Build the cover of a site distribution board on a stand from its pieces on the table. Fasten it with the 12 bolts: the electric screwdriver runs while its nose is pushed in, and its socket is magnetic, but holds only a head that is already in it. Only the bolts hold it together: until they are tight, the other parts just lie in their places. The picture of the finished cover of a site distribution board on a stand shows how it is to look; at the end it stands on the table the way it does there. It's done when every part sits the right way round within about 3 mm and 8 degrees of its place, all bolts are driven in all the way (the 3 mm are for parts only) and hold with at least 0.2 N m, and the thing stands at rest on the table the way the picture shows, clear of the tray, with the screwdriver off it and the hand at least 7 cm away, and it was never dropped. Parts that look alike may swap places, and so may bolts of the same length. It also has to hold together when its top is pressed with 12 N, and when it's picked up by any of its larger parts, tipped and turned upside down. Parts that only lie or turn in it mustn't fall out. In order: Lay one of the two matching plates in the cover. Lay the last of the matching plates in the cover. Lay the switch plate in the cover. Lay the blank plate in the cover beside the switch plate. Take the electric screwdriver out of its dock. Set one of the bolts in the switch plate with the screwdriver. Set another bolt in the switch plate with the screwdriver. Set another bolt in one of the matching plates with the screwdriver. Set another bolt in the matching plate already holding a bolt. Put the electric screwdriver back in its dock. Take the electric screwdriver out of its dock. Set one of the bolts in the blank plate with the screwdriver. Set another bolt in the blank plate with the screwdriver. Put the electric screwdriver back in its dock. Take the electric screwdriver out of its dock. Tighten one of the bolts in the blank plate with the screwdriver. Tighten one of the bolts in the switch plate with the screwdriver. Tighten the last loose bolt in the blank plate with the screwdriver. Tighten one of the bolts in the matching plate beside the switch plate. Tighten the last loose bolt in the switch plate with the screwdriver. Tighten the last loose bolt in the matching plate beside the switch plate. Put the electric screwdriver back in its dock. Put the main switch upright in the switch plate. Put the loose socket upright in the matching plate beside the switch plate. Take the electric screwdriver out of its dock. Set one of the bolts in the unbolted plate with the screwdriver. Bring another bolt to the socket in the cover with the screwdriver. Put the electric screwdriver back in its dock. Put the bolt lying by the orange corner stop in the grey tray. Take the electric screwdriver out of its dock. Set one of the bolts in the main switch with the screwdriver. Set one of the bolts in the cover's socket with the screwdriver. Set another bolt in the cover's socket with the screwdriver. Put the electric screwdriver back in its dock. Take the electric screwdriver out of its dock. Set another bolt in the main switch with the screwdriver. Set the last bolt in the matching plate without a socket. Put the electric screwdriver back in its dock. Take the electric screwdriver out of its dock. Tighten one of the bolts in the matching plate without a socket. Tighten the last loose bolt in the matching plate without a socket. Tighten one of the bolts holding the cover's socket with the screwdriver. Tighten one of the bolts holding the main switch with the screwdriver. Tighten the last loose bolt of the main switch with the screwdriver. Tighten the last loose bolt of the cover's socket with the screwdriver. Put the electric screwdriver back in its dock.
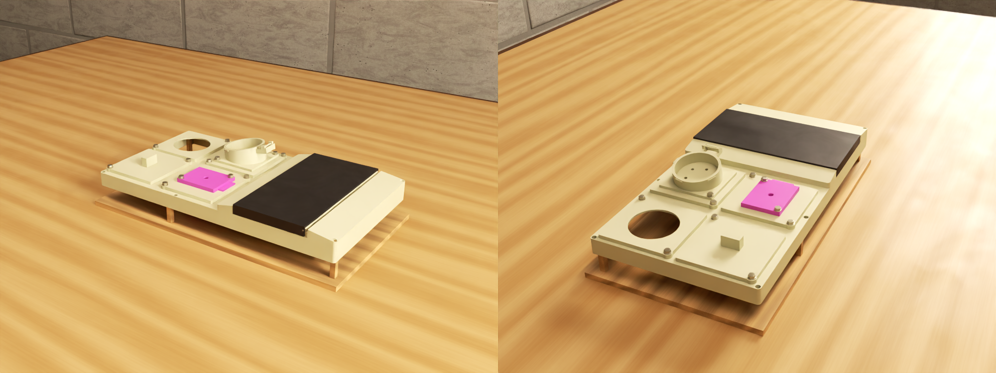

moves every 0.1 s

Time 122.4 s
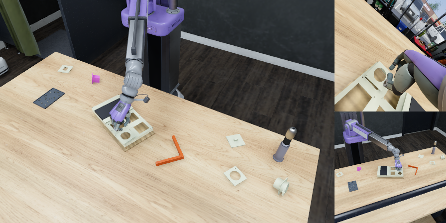C545 R449732453501600501440501420000t518536600i517561613m507536586r492532579l482532571e463678503

Rt503509482i500488507l499500500
Rt502505486i501494502
Rt501502493i501496500
Rt500501496i500499500
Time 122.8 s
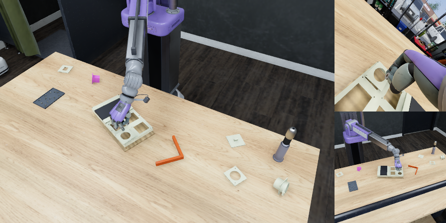C545 R449732453501600501440501420000t521544582i518550619m507536586r492532578l481532571e463678503

hold
R500501501
R502507499
R503514497
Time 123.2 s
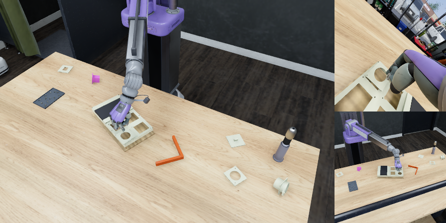C545 R450734453501600501440501420000t521544580i518550619m506536586r492532578l481532571e463680503

R504518497
R503519499
R501515500
R501510500
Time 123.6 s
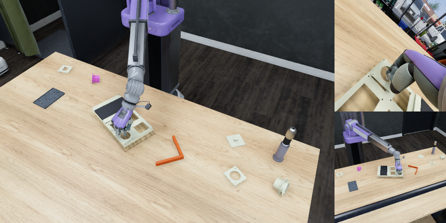C545 R451742452501600501440501420000t521544580i518550619m506536585r492532578l481532571e464687501

R504504496
R507500492
R506498494
R503498497
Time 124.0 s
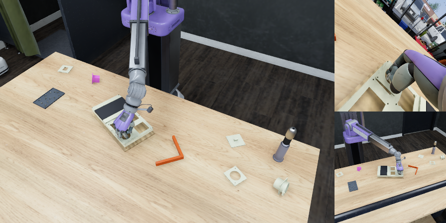C545 R453743449500600501440501420000t521544580i518550619m506536585r492532578l481532571e466688499

R501498499
R501498499
hold
R499498502
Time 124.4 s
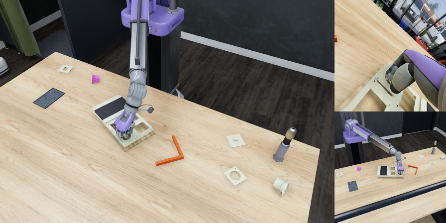C545 R454743448500600501440501420000t521544580i518550619m506536585r492532578l481532571e466688498

R496499505
R496499509
R500499514
R503498516
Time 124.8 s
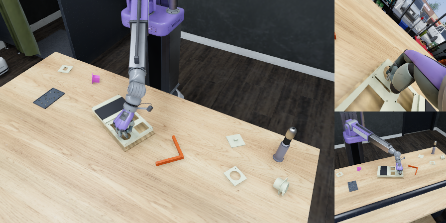C545 R453743452501600500440501420000t521544580i518550619m506536585r492532578l481532571e466688501

R504498512
R503499506
R502499503
R502499503
